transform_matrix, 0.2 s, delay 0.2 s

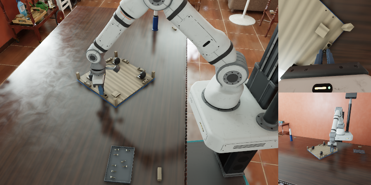R 590 -171 37, 0 0 -100, 9 100 0, 13. Base. Camera 486 645 776, -7 -73 -68, -99 10 0
matrix: -0.996 0.087 0.002 0.590 0.087 0.996 -0.003 -0.171 -0.002 -0.003 -1.000 0.037; gripper: 0.013
base: 0.000 0.000 0.000

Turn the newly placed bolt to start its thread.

matrix: -1.000 0.002 0.002 0.590 0.002 1.000 -0.003 -0.171 -0.002 -0.003 -1.000 0.042; gripper: 0.016
